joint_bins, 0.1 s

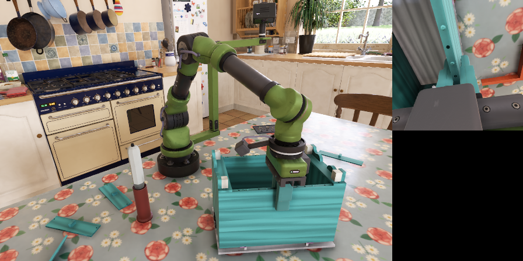R joints 10 32 11 82 -29 77 -76, 483 -28 144, 1 -1 -100, 82 -57 1, 12. Camera 718 -415 500, -75 53 -39, 59 80 -5

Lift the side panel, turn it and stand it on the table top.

128 126 127 128 128 130 129 1
